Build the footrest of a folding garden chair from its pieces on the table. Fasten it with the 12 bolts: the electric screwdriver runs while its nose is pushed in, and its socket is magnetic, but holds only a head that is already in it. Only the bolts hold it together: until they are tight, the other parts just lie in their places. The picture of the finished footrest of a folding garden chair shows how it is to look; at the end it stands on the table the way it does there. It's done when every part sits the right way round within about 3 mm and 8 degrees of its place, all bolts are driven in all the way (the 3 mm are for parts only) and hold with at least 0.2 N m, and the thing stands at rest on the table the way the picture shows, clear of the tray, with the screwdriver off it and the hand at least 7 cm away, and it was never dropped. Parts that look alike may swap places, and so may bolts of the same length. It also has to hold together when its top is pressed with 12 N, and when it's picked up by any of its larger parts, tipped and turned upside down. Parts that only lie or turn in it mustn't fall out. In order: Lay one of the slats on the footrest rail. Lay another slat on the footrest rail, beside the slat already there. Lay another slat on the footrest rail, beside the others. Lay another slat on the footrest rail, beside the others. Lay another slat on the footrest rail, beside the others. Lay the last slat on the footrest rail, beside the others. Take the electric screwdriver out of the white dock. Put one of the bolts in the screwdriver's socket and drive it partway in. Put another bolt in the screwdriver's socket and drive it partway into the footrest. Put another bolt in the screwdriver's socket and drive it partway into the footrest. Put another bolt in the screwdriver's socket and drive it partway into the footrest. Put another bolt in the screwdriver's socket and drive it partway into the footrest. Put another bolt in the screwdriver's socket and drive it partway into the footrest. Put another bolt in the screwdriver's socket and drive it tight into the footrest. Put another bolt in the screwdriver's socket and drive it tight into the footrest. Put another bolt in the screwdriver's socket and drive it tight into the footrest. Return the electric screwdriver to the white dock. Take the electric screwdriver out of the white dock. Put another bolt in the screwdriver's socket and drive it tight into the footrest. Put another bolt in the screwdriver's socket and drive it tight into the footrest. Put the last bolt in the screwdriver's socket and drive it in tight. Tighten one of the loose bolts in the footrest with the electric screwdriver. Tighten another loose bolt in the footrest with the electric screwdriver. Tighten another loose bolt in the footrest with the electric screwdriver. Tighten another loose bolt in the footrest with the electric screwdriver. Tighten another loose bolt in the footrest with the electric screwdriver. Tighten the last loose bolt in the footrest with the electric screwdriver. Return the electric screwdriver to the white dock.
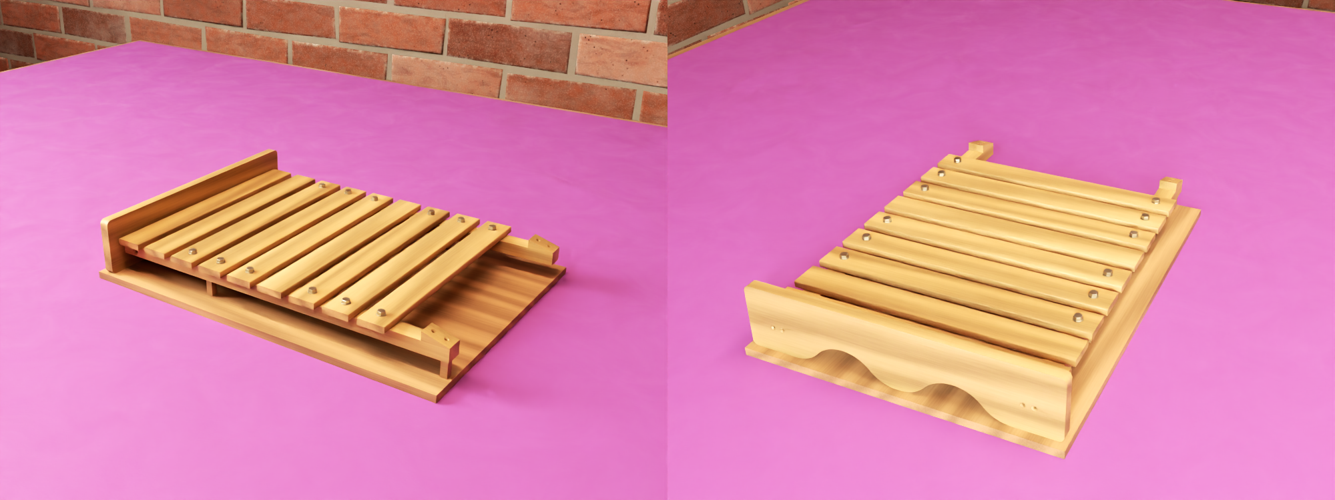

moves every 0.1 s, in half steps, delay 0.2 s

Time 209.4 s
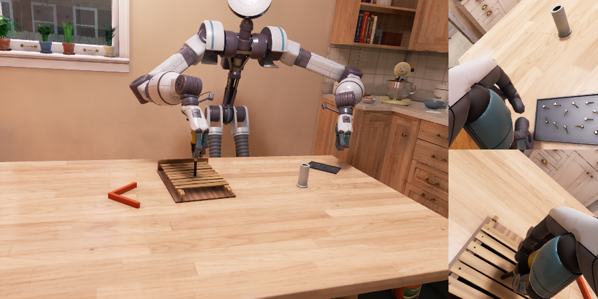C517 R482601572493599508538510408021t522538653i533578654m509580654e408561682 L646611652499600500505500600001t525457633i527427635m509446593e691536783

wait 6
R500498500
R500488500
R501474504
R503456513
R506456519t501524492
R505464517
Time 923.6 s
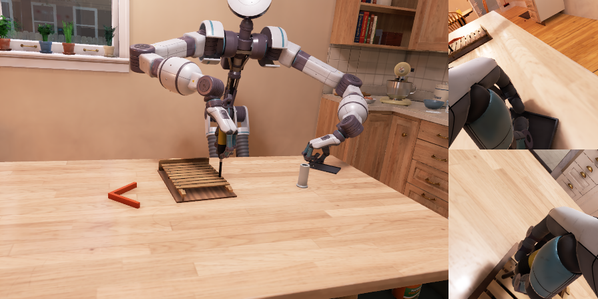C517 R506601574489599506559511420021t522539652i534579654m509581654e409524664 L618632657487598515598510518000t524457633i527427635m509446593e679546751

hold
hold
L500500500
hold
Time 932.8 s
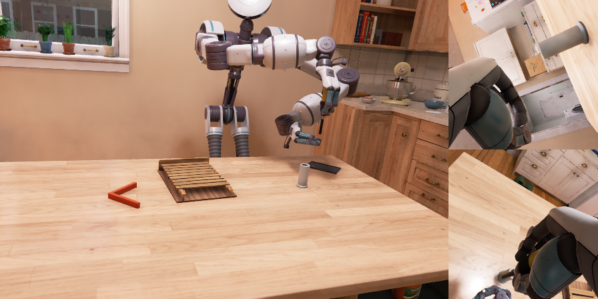C517 R611558609494599512505512401021t522539652i533579654m508581654e500515645 L611594613583507445553517583000t524450633i528435634m509444578e664537719

hold
L500500500
L500500500499500501500
hold
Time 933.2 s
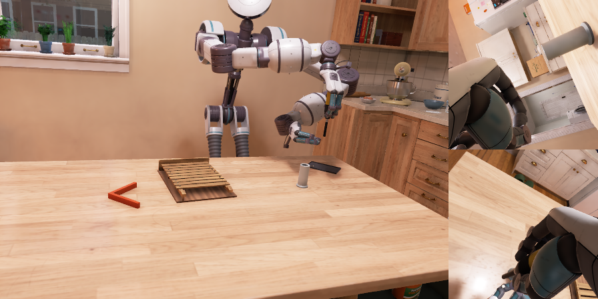C517 R614561611494599512504512401021t522539652i533579654m508581654e502516646 L610594613583507445553517583000t524450633i528435634m509444578e664537719

hold
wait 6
Rt499523492 Lt501497498
hold
hold
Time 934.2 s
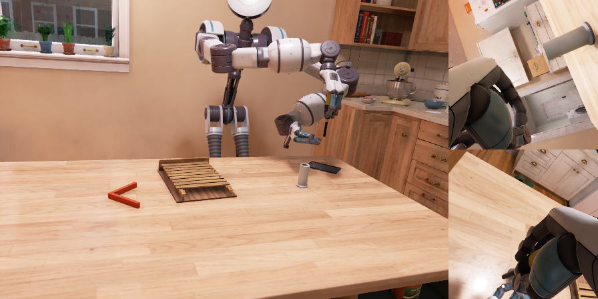C517 R614561611495599512504512401021t522539652i533579654m508581654e501517646 L610594613583507445553518583000t524450633i528435634m509444578e664537719

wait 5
R499498501500502500500
R491504505501508499500
R482510510501516499500
R480514510501524499500e494508500
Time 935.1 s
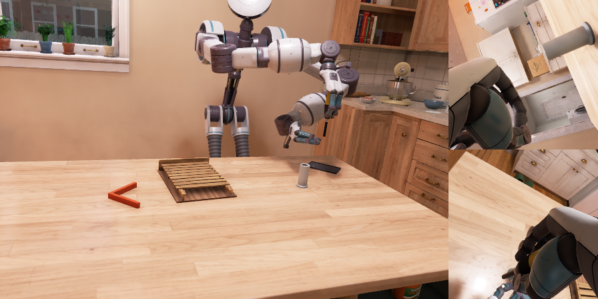C517 R614561612495599512502512401021t521539652i533579654m508581654e501517646 L610594613583507445553518583000t524450633i528435634m509444578e664537719

R484512509500528500500
R491510505501528501500e513488502
R497510505501528501500e517476501
R499506501499526501500e517470501
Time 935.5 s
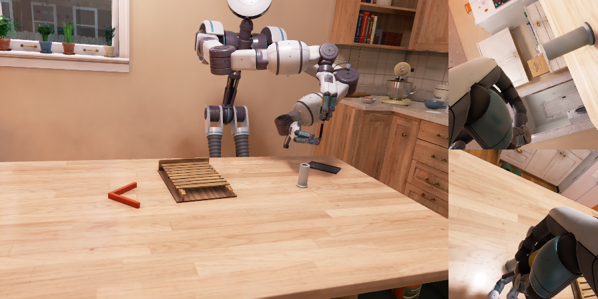C517 R610565614498599513484513402021t521539652i533579654m508581654e501518646 L610594613583507445553518583000t524450633i528435634m509444578e664537719

R499506501499522501500e515478502
R499502499500516500500e511480501
R499502499501512501500e508482500
R499502499500508500500
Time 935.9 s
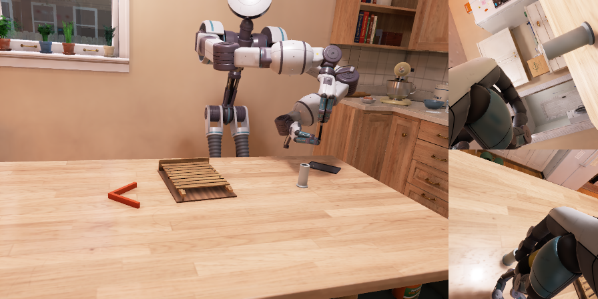C517 R610566614500599513469513406021t521539652i533579654m508581654e504513646 L611594613583507445553518583000t525450633i528435634m509444578e664537719

R500502500500506500500 L500496500
hold
R499504501
R497504500499502501500
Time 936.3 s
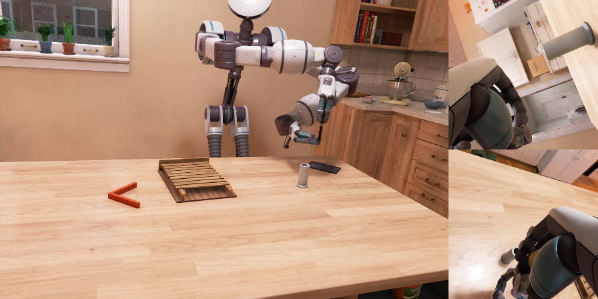C517 R610567614501599514464513407021t521539652i533579654m508581654e505513646 L610594613583507445553518583000t525450633i528435634m509444578e664538719

R497504500
R500504500500502500500 Li500501500m500500501
R500506500 Lm500500502
R499508501 Lm500500503
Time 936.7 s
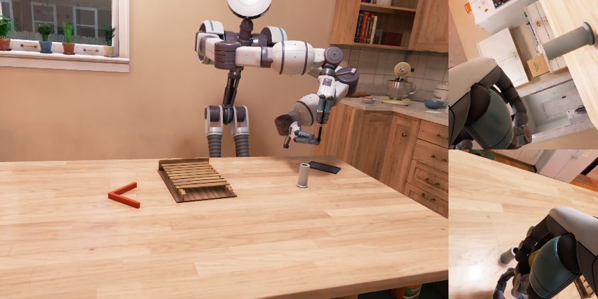C517 R610567613501599513463513408021t521539652i533579654m508581654e505513646 L610594613583507445553518583000t525450633i528434635m509444578e664538719

R499508501
R499510501
R500510500 Li500502499
R499510501
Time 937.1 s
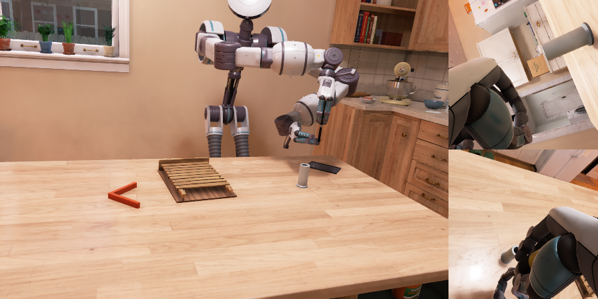C517 R610568613501599513463513408021t521539652i533579654m508581654e505514646 L610594613583507445553518583000t526450633i528434635m509444581e664538719

Rm500487495
R497506500i499494499 Lm500500499
hold
hold
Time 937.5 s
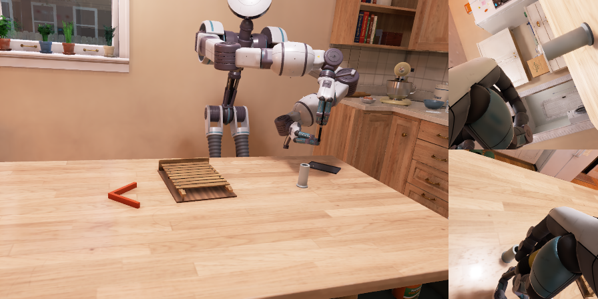C517 R610569614501599514463513408021t521539652i533579654m509581654e505514646 L610594613583507445553518583000t527450633i528435635m509444581e664538719

Ri499494498 Lm500500501
R499504499 Lt498497498
R499500499
R499498501
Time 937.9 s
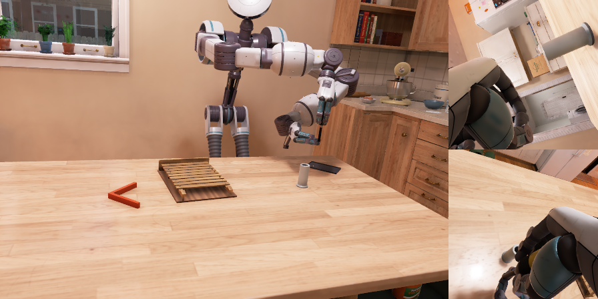C517 R610569613501599514463513408021t521539652i533579654m509581654e505514646 L610594613583507445553518583000t527450633i528434635m509444581e664538719

Lt498497499
R497502500
R499502499
hold
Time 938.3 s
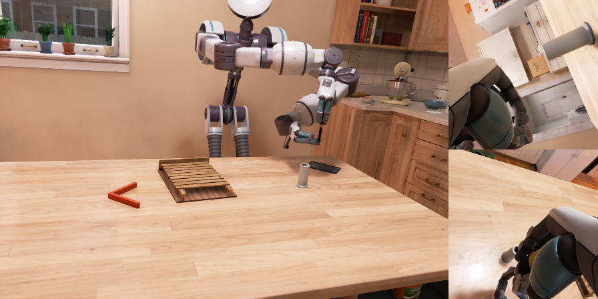C517 R610568614501599514463513408021t521539652i533579654m509581654e505514646 L610594613583507445553518583000t526450633i528434635m509444582e664538719

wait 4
R497502500
R497498500 Li501503498
R497494500500494503500
R499492501500480503500e488486495 Lt498497498
R501494501499468501500
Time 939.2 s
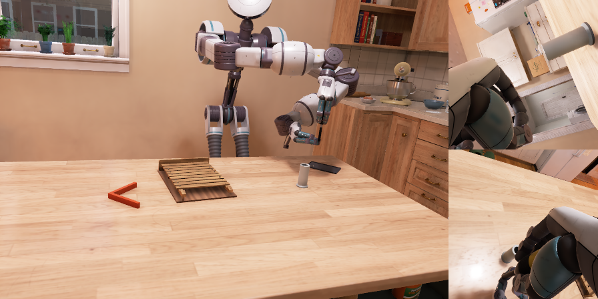C517 R610568614501599514464513408021t521539652i533579654m509581654e505513646 L610594613583507445553518583000t526450633i528434635m509444582e664538719

R500496503500462500500 Li500503499
R500496503500460500500 L499502501
R499496501500460500500e464492492 L499500501
R500498500499466499500
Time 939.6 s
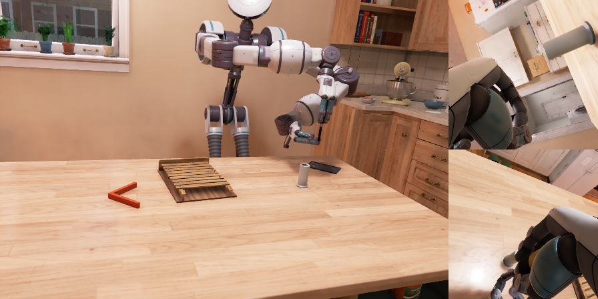C517 R610567614497599514484513402021t521539652i533579654m509581654e499512645 L611594613583507445553518583000t525450633i528434635m509444582e664538719

R499500499500480497500 L500500500
R500504500
R500506500
R500508500
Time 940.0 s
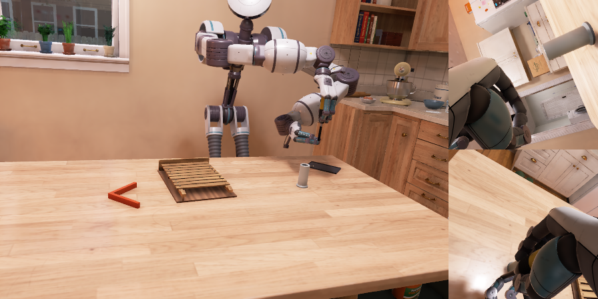C517 R610567614495599512504513401021t521539652i533579654m509581654e495512644 L610594613583507445553518583000t524450633i528434635m509444582e664538719

Rt500523492
R499508501
hold
hold
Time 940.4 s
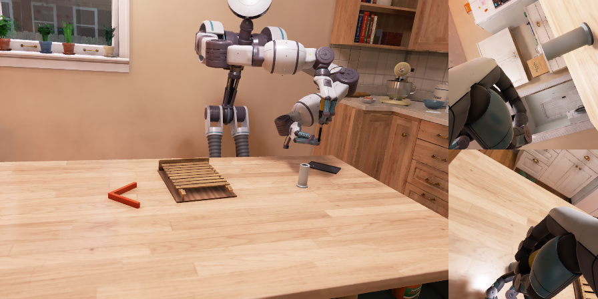C517 R610568614495599513504513401021t521539652i533579654m509581654e495512644 L610595613583507445553518583000t525450633i528434635m509444582e664538719

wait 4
R499500501
R500498500
R500496500
Lt498497498
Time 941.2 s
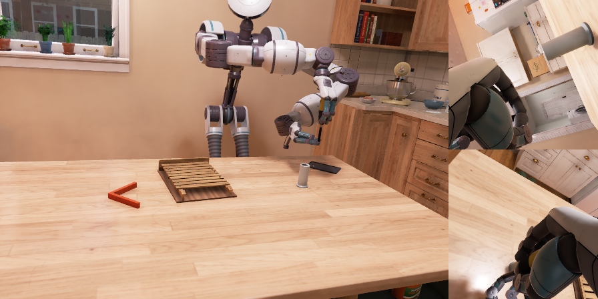C517 R610568614495599513504513401021t521539652i533579654m509581654e495512644 L610594613583507445553518583000t525450633i528435635m509444582e664538719

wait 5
Rt501523492
hold
R500498500
R500496500
R500494503500490500500
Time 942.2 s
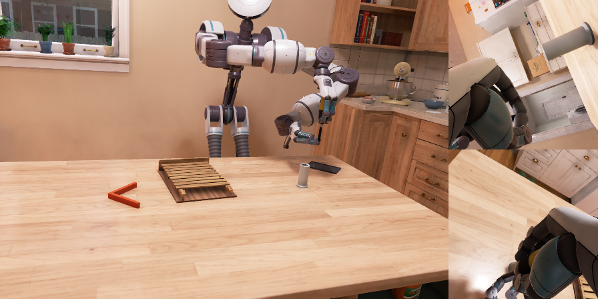C517 R610568614495599513504513401021t521539652i533579654m509581654e495512644 L610594613583507445553518583000t525450633i528435635m509444582e664538719

R500494503500474500500e480490496
R499494501500462500500 L499498501
R500496500500460500500
R500498503500460500500
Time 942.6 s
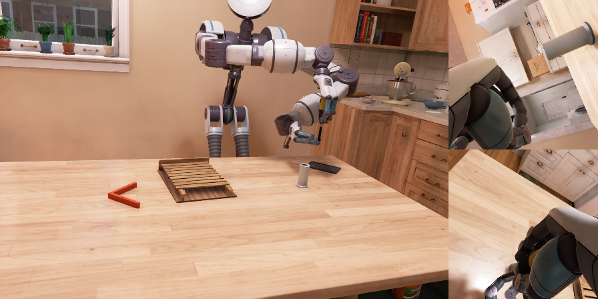C517 R610567614494599512515513402021t521539652i533579654m509581654e492511643 L611594613583507445553518583000t524450633i528435635m509444582e664537719

R500498503500462500500
R497500500501472499500 Lt500497499
R499502499501486499500
R499504499
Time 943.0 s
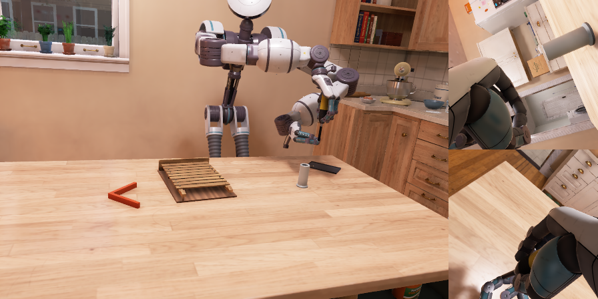C517 R610567614490599510541513410021t521539652i533579654m509581654e488511643 L610594613583507445553518583000t524450633i528435635m509444582e664538719

R500506500
R500508500
R499508501e497498500
R499506501
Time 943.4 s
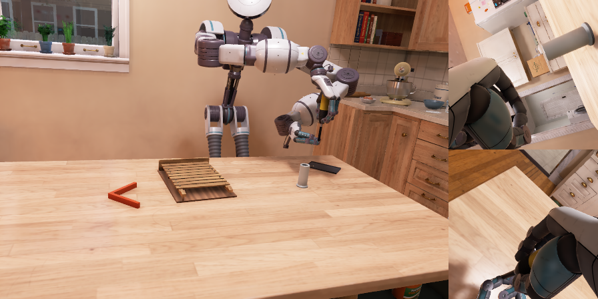C517 R610568614490599510544513411021t521539652i533579654m509581654e487512643 L610594613583507445553518583000t525450633i528435635m509444582e664538719

L500496500t498497498
hold
hold
hold
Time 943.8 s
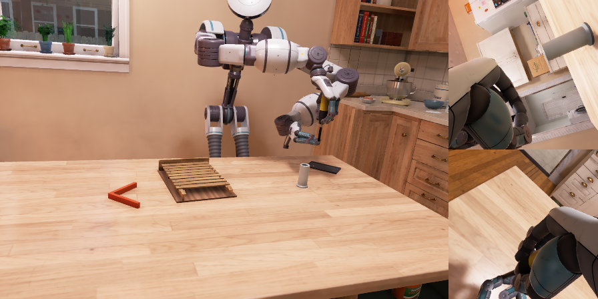C517 R610568614490599510544513411021t521539652i533579654m509581654e487511643 L610594613583507445553518583000t525450633i528435635m509444582e664538719

hold
R500502500
R500500500
R500498500
Li501503498
R499500501
hold
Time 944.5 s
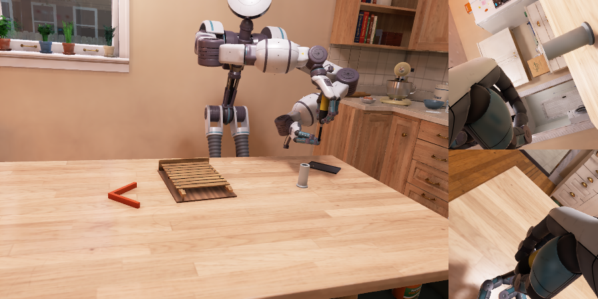C517 R610567614490599510544513411021t521539652i533579654m509581654e487511643 L610594613583507445553518583000t525450633i528435635m509444582e664538719

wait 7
R500500500 Lt499498499i500502499m500501501
L500500500
L500504500i500501499m500501502
Rm500486494 L500510500m500500502
L500514500m500500503
L499516501
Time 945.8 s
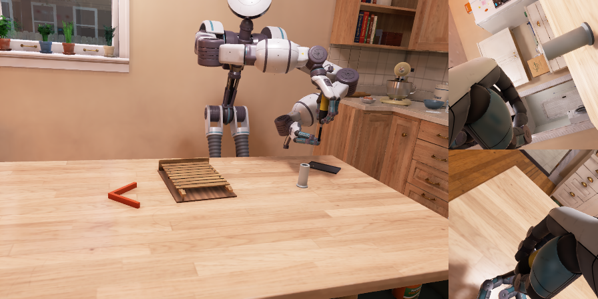C517 R610568614490599510544513411021t521539652i533579654m509581654e487511643 L610595613583507445553518583000t524450633i528434635m509446583e663538719

L496518504t500499499m500500502
L487518509e491508492
L479516513m500500501
L482510510i500501500m500500501
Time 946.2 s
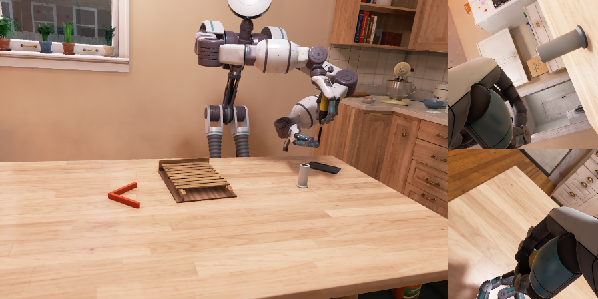C517 R610568614490599510544513411021t521539652i533579654m509581654e487511643 L610599614583507445553518583000t524450633i528434635m509445586e662540718

R500498500499500499500 Lt500499500
Lm500500501
hold
hold
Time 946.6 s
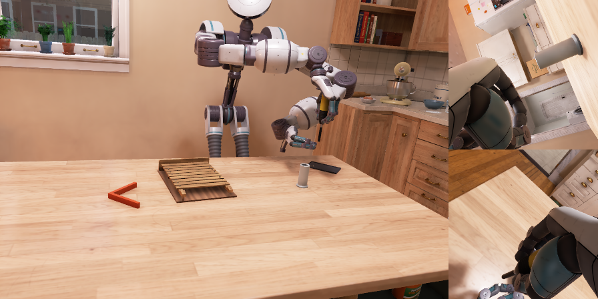C517 R610568614491599509544513411021t521539652i533579654m509581654e487512643 L607600615583507445553518583000t524450633i528434635m509446587e661541718

hold
hold
hold
hold
hold
Rt501523492
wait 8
R500494500500504500500
R504490499500512500500
R507482496500522500500
R512478495500532500500
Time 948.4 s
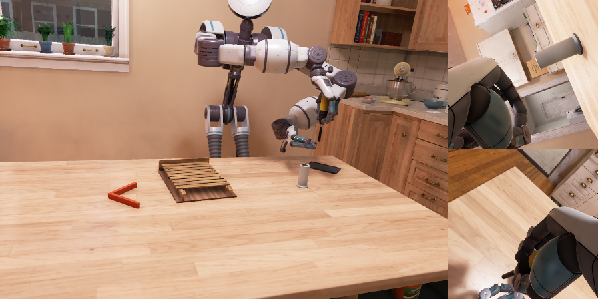C517 R610567614491599510542513410021t521539652i533579654m509581654e488511643 L607600615583507445553518583000t524450633i528434635m509446587e661541718

R513474494500538500500
R514474495499538501500e546480507 Lt501499499
R514476495499534501500
R513480497499528501500
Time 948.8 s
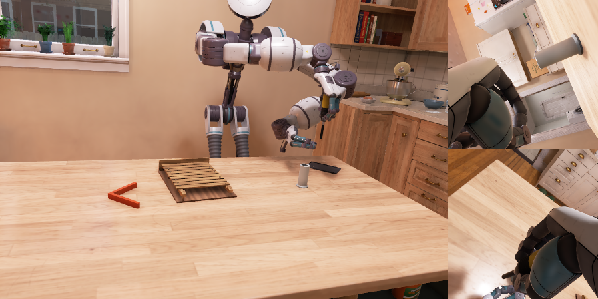C517 R612564613494599512521513403021t521539652i533579654m509581654e495509644 L608600615583507445553518583000t524450633i528434635m509446587e661541718

R509488498500520500500
R503492497
hold
hold
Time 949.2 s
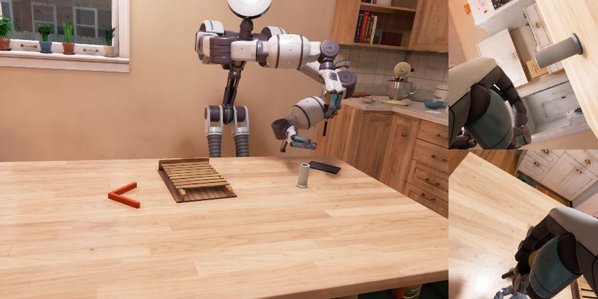C517 R614561612496599513503513401021t521539652i533579654m509581654e500508645 L608600615583507445553518583000t524450633i528434635m509446587e661541718

hold
hold
hold
L500498500t500498499
L503492497t501497498i501503498m500500499
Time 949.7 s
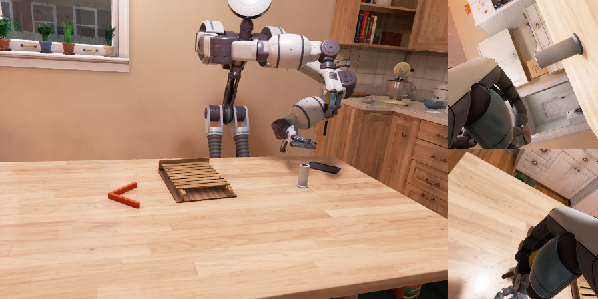C517 R614561612496599513503513401021t521539652i533579654m509581654e500508645 L608600615583507445553518583000t524450633i528434635m509446587e661541718

L507486496m500500497
Rt502523492 L509480495t501497499
L509480495i500503499m500500497
L509480495
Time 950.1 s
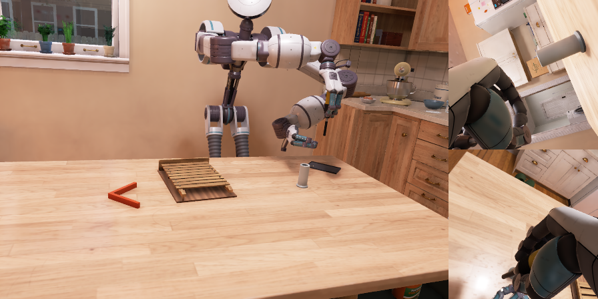C517 R614561612496599513503513401021t522539652i533579654m509581654e500508645 L609597614583507445553518583000t524450633i528435635m509446585e662540718

Rt501523492 L509482495m500500498
L506488498
hold
hold
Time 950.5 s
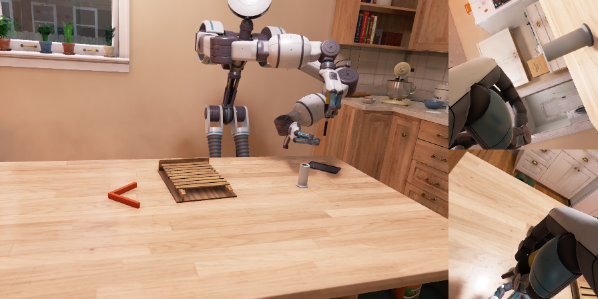C517 R614561612496599513503513401021t522539652i533579654m509581654e500508645 L610594613583507445553518583000t524450633i528435635m509445583e664538719

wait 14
R496500504500504500500
R490506509500512500500
R485512510500520503500
R485514510500526503500e507504502
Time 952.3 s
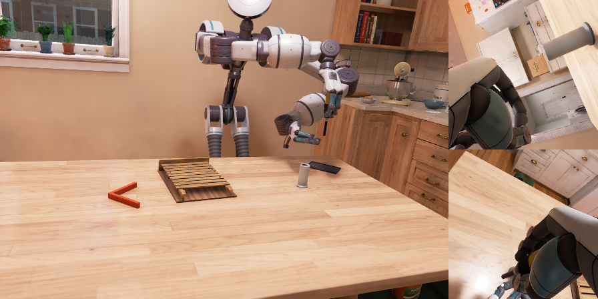C517 R613561613496599513500513401021t522539652i533579654m509581654e500508645 L610594613583507445553518583000t524450633i528435635m509446582e664538719

R491514508500528500500
R494512505500528500500
R497508503501528501500
R499506501501524501500t500523492
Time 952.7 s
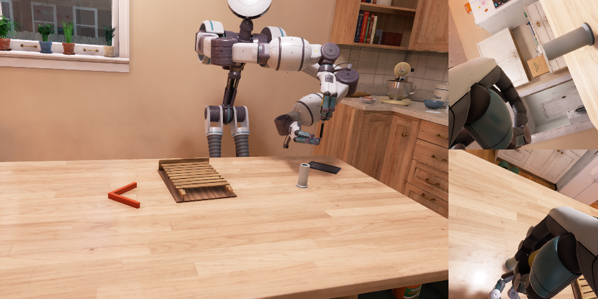C517 R611564614498599514481513403021t522539652i533579654m509581654e502510645 L610594613583507445553518583000t524450633i528435635m509446582e664538719

R500504500500518500500 L500498500
R500504500499514501500
R500502500499510501500
R499504501499506501500
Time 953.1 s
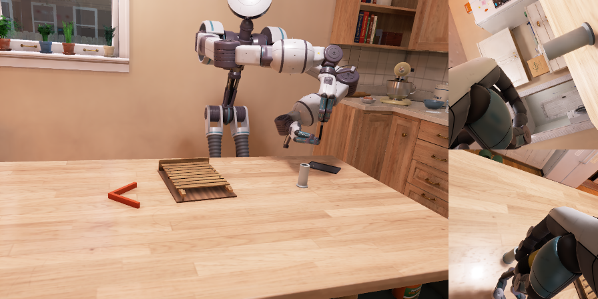C517 R611566614500599514468513406021t522539652i533579654m509581654e505512646 L610594613583507445553518583000t524450633i528435635m509446582e664538719

R496502498500504500500
R499502499500504500500
R499500499
R500502500500502500500 L500500500
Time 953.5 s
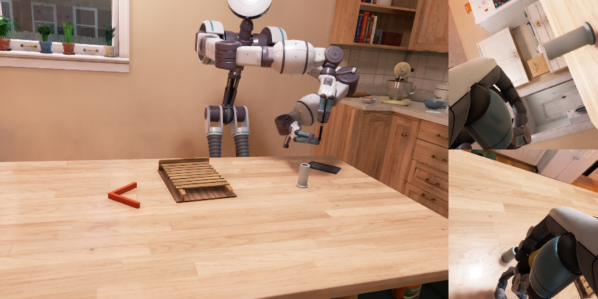C517 R611567614500599514464513408021t522539652i533579654m509581654e506513646 L610594613583507445553518583000t524450633i528435635m509446582e664538719

R497504500500502500500e500496500
R497506500
R499506499
R499510499
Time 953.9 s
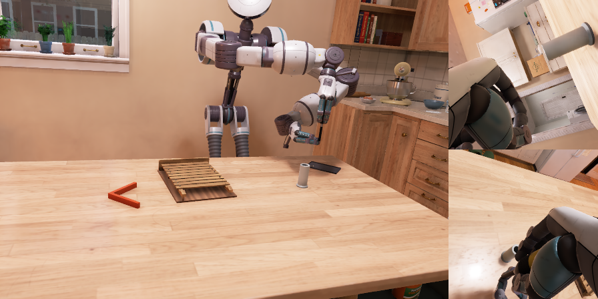C517 R610567614500599514463513408021t522539652i533579654m509581654e506512646 L610594613583507445553518583000t525450633i528435635m509446582e664538719

R499510499
R500510500
hold
hold
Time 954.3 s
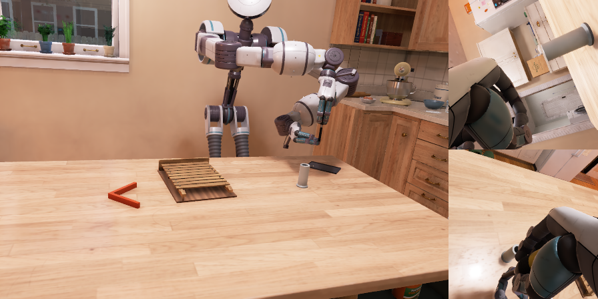C517 R610568614501599514463513408021t522539652i533579654m509581654e506513646 L610594613583507445553518583000t525450633i528435636m509446582e664538719

hold
hold
hold
Lt498496498i501503498m500499499
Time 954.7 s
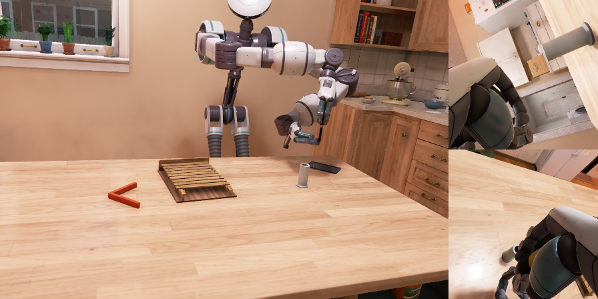C517 R611569614501599514463513408021t522539652i533579654m509581654e506513646 L610594613583507445553518583000t527451634i528435636m509446582e664538719

Lm500499498
R499500501 Lm500499497
R499498501
R497496500
